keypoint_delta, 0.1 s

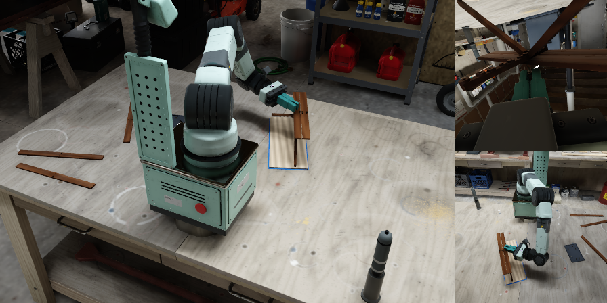R 222 855 1461, 69 14 -71, 71 -1 70, 6. Camera 1003, -1 58 81, 100 1 0

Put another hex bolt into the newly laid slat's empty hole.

R500501501505500504496500496
